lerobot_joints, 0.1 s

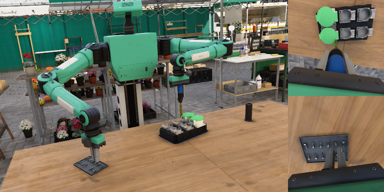R joints 67 48 -87 78 -102 73 -94, 646 -374 45, 0 0 -100, 82 57 0, 8. L joints 85 47 -94 129 81 -87 82, 431 172 210, 1 2 -100, 0 -100 -2, 36. Torso joints 675. Base. Camera 1671 -445 600, -92 29 -27, 32 94 -7
{"right_j1.pos": 67.2, "right_j2.pos": 48.5, "right_j3.pos": -87.1, "right_j4.pos": 77.7, "right_j5.pos": -102.2, "right_j6.pos": 73.0, "right_j7.pos": -94.1, "right_grip.pos": 8, "left_j1.pos": 84.6, "left_j2.pos": 47.3, "left_j3.pos": -93.9, "left_j4.pos": 129.0, "left_j5.pos": 81.4, "left_j6.pos": -87.3, "left_j7.pos": 82.4, "left_grip.pos": 33, "t1.pos": 674.6, "forward.pos": 0.0, "left.pos": 0.0, "turn_left.pos": 0.0}

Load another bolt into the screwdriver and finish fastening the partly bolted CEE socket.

{"right_j1.pos": 66.1, "right_j2.pos": 47.8, "right_j3.pos": -87.0, "right_j4.pos": 76.7, "right_j5.pos": -102.7, "right_j6.pos": 72.0, "right_j7.pos": -90.1, "right_grip.pos": 8, "left_j1.pos": 84.3, "left_j2.pos": 47.5, "left_j3.pos": -94.1, "left_j4.pos": 128.7, "left_j5.pos": 81.0, "left_j6.pos": -87.1, "left_j7.pos": 82.0, "left_grip.pos": 0, "t1.pos": 674.7, "forward.pos": 0.0, "left.pos": -0.1, "turn_left.pos": 0.0}
